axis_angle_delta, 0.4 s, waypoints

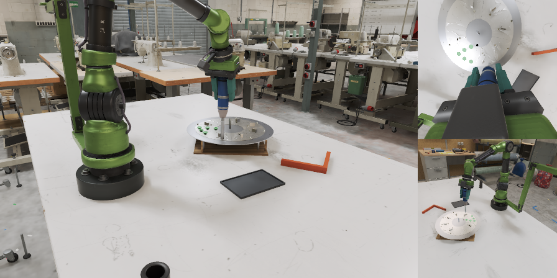R 372 15 196, 23 15 -96, 54 -84 0, 38. Camera -172 -743 401, 51 79 -35, 84 -54 1

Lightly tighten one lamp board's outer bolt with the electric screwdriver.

position: 0.0 0.0 0.0; gripper: 0.0
